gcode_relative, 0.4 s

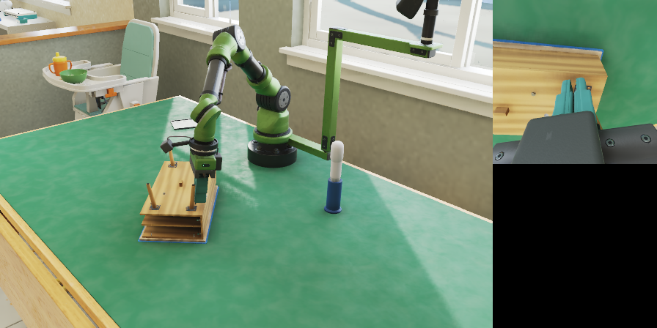R 462 220 105, 9 -4 -99, 46 89 0, 6. Camera 1105 1139 717, -59 -68 -42, -76 66 0

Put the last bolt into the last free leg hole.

G91 G1 X0.2 Y1.5 Z-5.1 A0.0 B0.0 C0.0 S0.0
